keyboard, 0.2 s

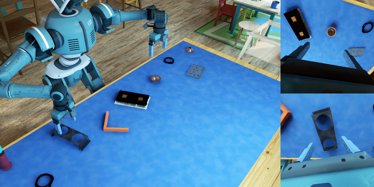R -344 949 869, 0 100 1, -48 0 -88, 90. L 114 799 1321, 0 100 0, 68 0 73, 110. Base. Camera 1056, 1 65 76, 100 -2 0

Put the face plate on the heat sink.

R> d1 f19
